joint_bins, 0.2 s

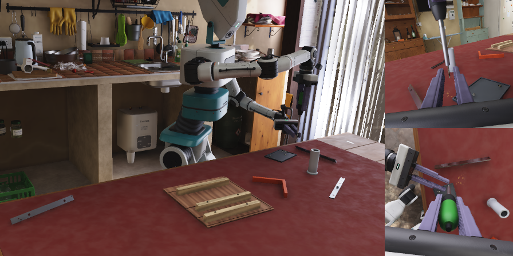R joints 97 -5 -83 59 -87 100 23, 500 62 241, 0 -1 -100, 66 -75 1, 30. L joints 11 39 -32 92 -44 39 -100, 491 77 97, 43 -90 -4, -90 -43 0, 20. Torso joints 343. Base. Camera 589 -1949 702, -29 91 -29, 95 31 5

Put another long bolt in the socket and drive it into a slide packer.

128 140 129 143 129 129 134 0 126 136 127 133 127 126 133 0 128 128 128 128
